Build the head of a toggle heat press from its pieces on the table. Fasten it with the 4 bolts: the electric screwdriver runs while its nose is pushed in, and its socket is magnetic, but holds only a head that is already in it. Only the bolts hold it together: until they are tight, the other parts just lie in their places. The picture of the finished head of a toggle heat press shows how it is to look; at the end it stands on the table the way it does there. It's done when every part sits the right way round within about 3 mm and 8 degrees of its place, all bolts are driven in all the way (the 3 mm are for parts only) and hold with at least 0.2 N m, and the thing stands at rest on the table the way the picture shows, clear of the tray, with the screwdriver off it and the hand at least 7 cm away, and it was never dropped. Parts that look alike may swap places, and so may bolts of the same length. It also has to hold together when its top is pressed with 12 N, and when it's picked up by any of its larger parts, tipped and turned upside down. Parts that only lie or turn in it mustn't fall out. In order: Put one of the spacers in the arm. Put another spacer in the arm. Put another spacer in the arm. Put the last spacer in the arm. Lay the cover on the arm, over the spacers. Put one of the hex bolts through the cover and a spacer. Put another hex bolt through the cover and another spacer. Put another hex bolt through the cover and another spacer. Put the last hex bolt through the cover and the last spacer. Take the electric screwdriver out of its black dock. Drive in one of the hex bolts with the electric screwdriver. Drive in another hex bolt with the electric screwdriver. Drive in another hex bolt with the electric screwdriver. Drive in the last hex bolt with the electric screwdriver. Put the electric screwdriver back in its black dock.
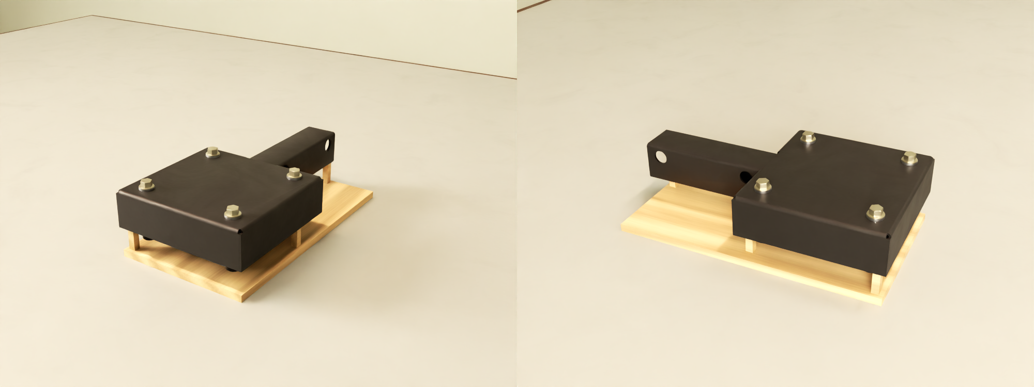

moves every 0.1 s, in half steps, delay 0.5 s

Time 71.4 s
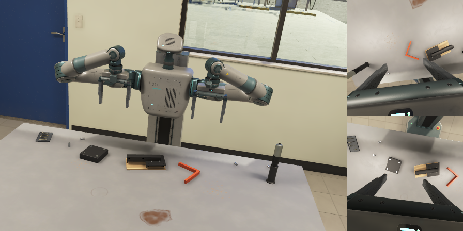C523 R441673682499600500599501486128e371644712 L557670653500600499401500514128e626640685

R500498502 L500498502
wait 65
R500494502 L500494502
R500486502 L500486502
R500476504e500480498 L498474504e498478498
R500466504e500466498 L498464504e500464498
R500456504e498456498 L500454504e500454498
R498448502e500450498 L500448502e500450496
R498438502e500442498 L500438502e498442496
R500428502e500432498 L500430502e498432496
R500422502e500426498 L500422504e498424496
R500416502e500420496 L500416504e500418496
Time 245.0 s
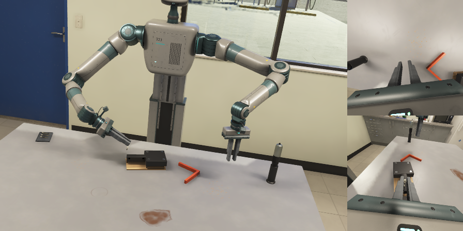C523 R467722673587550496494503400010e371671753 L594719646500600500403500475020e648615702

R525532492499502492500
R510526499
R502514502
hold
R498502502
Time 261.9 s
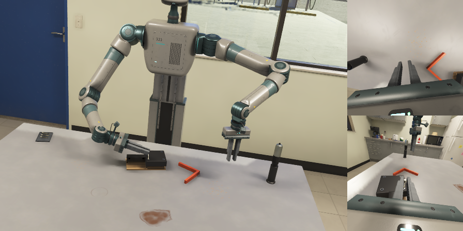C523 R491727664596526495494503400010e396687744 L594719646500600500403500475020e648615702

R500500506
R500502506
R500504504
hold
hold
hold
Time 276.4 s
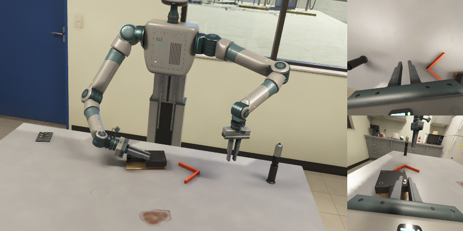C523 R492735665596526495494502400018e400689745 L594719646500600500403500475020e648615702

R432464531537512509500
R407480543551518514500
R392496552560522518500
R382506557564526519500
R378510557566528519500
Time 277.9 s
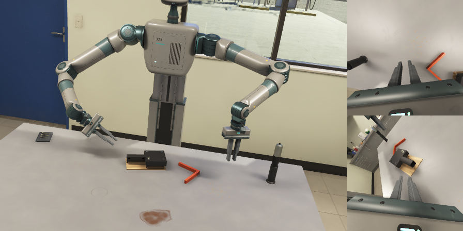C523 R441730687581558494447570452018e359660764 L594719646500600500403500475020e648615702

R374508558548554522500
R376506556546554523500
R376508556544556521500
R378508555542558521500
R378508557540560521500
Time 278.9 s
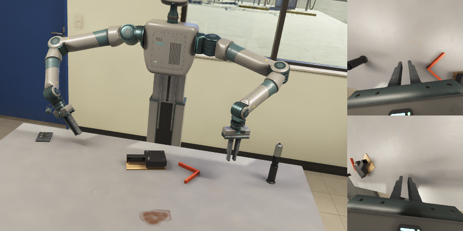C523 R386734712554584495433547557018e342629783 L594718646500600500403500475020e648615702

R376504558526566524500
R380506555522566522500
R386516553518562521500
R403526545513554519500
R428536536511540513500
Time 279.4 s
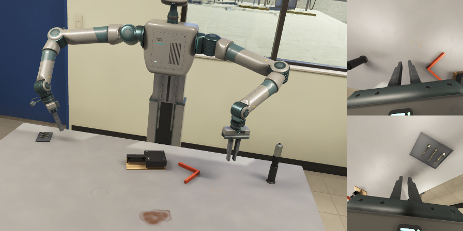C523 R359736724537593496465518592018e340618790 L594718646500600500403500475020e648615702

R454540522507526510500
R477534510
R492524505
hold
R502502502500500502500
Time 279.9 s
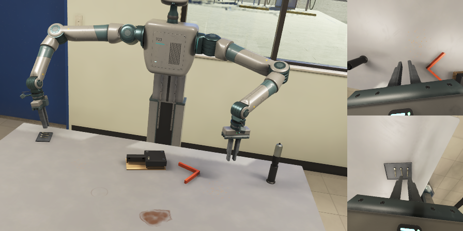C523 R334740735521598497510501600018e340612793 L594718646500600500403500475020e648615702

hold
hold
hold
hold
hold
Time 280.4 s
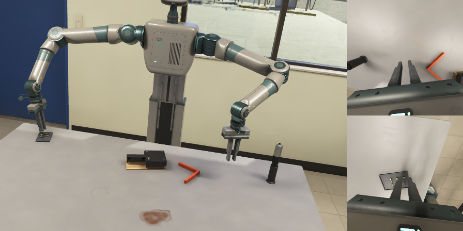C523 R330746736518598497518500598018e340617792 L594718646500600500403500475020e648615702

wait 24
R502502500498502500500
R502506496498504500500
R502514496
R502518498500504500500
R502518500
R500514502500502500496
R500506504
R503502508
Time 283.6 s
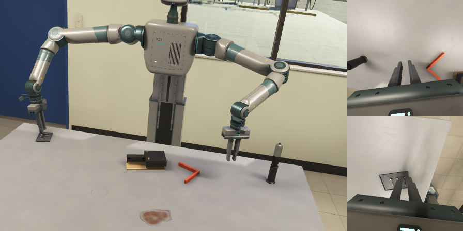C523 R330747736518598497519500598018e340617792 L594718646500600500403500475020e648615702

R503500514
R503502518
R503502518
R503502516
R505504512
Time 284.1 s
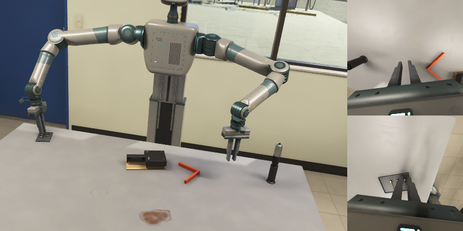C523 R330750736518598496520500598014e341620791 L594718646500600500403500475020e648615702

R504502504
R504502504
hold
R504502502500500500485
hold
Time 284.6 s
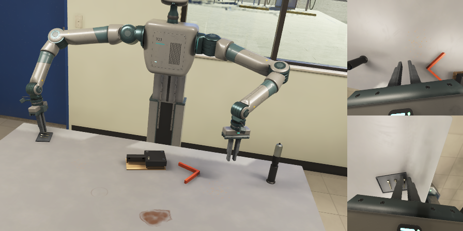C523 R330751738518598496520500598014e340619792 L594719646500600500403500475020e648615702

hold
R502504502
hold
hold
hold
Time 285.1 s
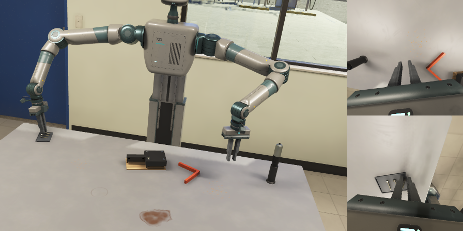C523 R331751738518598496521500598014e340619792 L594718646500600500403500475020e648615702

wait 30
R502502502
R502498502
R504488502500498500500
R508472499500496500500
R518454495498490498500
R541446487495476492500
R565448479493462486500
R594460469489446483500
R611472461484434479500
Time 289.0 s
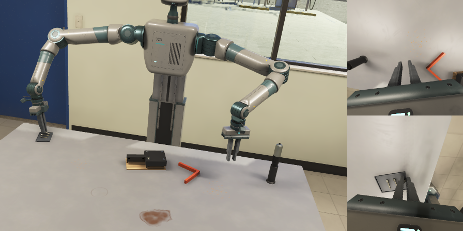C523 R331750739518598496520500598010e340618792 L594718646500600500403500475020e648615702

R623480459480428477500
R627482460478428476500
R627480460474428474500
R627478460470428474500
R629478460468430474500
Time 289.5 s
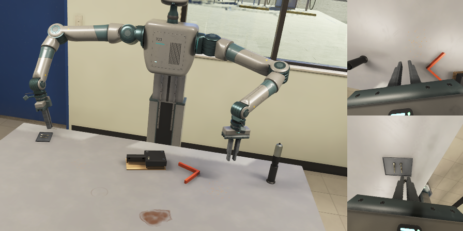C523 R343740734526597497495505600010e340612793 L594718646500600500403500475020e648615702

R629478458466432475500
R627478458464434473500
R625478458460434473500e511552465
R625480458458436473500
R627480460456438473500
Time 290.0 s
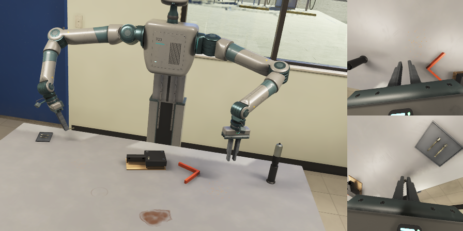C523 R371736725544590499446528579010e340618790 L594718646500600500403500475020e648615702

R625478460454440473500
R625478460452442474500
R625478460448444472500
R625478460446446472500
R625478460444450472500
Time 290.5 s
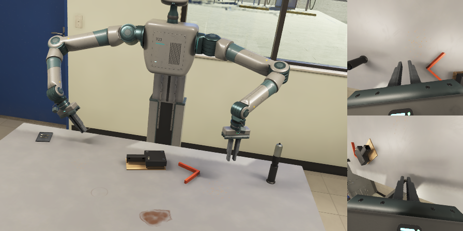C523 R398732715561579501425557533010e342628784 L594718646500600500403500475020e648615702

R625480458444452472500
R625480458442454472500
R623480459440456470500
R623478459438458471500
R623476459436460471500
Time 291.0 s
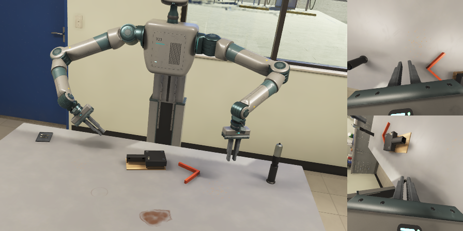C523 R426727706575566503437574475010e347643776 L594718646500600500403500475020e648615702

R621476459434464471500
R621476461432466471500
R621478461432470471500
R616484463436474473500
R600500468444478476500
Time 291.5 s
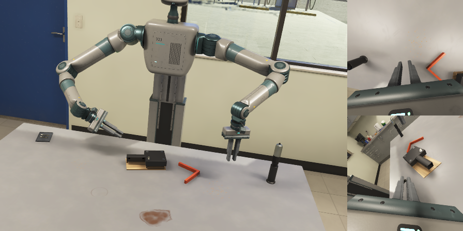C523 R453723697587550505470561427010e358660767 L594719646500600500403500475020e648615702

R576516474454484481500
R549530484469490486500
R525534492481496493500
R510528499
R502516500
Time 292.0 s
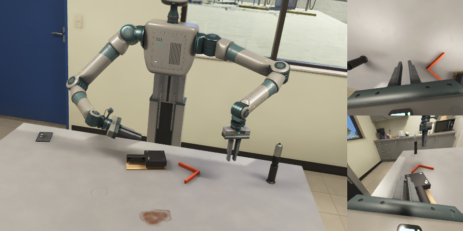C523 R480719688594533507500520402010e376678758 L594719646500600500403500475020e648615702

hold
R498502502500500500500
hold
hold
hold
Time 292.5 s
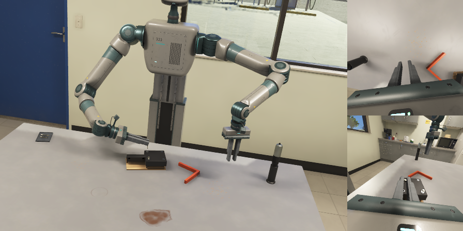C523 R489725685596526507507501400010e388686755 L594719646500600500403500475020e648615702

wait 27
R498494502
R498488502
R500476502
R506464502498502500500
R520458504496508500500
R539458509492516501500e486498521
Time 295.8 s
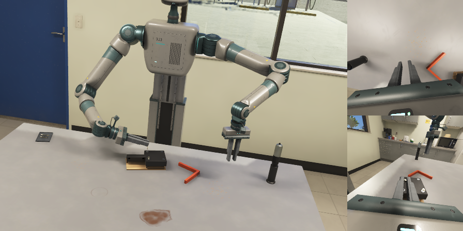C523 R489725685596526507507501400010e388686755 L594719646500600500403500475020e648615702

R561472515490524501500
R576486518486530501500
R576508518486530499500
R565524513486526499500
R545536509492518501500
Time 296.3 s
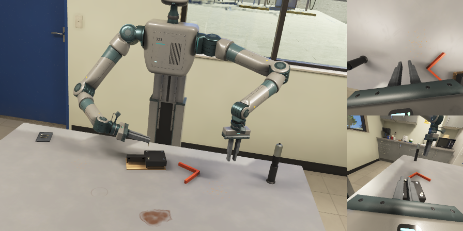C523 R491720685596527504505500400010e386685755 L594719646500600500403500475020e648615702

R527538506494512500500
R510532503
R502520502
hold
R498502502
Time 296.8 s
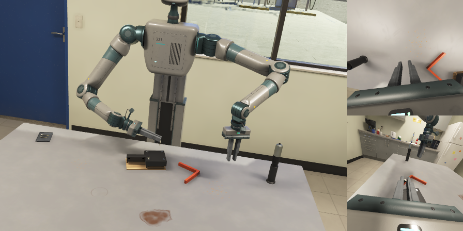C523 R506720687595527483485490402010e388689764 L594719646500600500403500475020e648615702

hold
hold
hold
hold
hold
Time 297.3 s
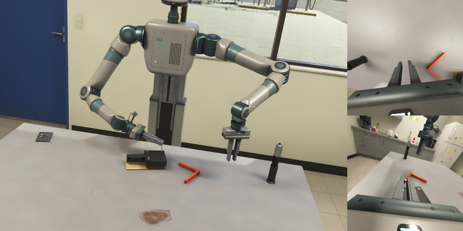C523 R508725688594527479481488402010e392693768 L594719646500600500403500475020e648615702

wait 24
R498500500
R498504500
R498504500
R498504502
R498504502
R498504502
R498504502
hold
R498502502
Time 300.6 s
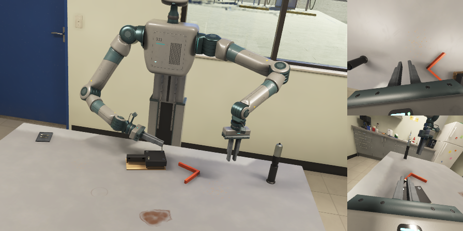C523 R508726688594527479481489402010e393693768 L594719646500600500403500475020e648615702

hold
hold
hold
R498502502
R498504502
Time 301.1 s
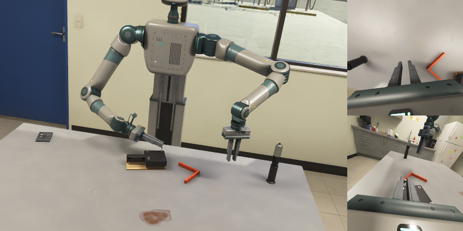C523 R508727688594527479481488402010e393693768 L594719646500600500403500475020e648615702

hold
R498506502
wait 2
R500508504
R500510504
R500514504
